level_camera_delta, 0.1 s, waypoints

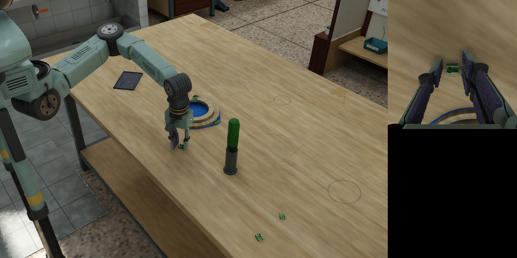R -48 898 1046, 1 100 2, -91 0 41, 30. Base. Camera 927, 0 62 78, 100 0 0

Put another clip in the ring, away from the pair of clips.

R499508499498499501500
